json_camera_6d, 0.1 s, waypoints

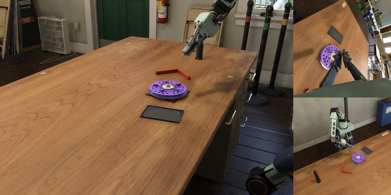R 173 -197 1173, -58 77 -27, -56 -62 -55, 6. Base. Camera 509, 1 -91 -42
{"arm": {"position": [0.173, -0.197, 1.173], "rotation": [0.591, 0.169, -0.789, -0.560, -0.618, -0.552], "gripper": 0.006}, "base": [0.000, 0.000, 0.000]}

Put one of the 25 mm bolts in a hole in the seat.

{"arm": {"position": [0.160, -0.202, 1.173], "rotation": [0.775, 0.310, -0.551, -0.377, -0.473, -0.796], "gripper": 0.004}, "base": [0.000, 0.000, 0.000]}
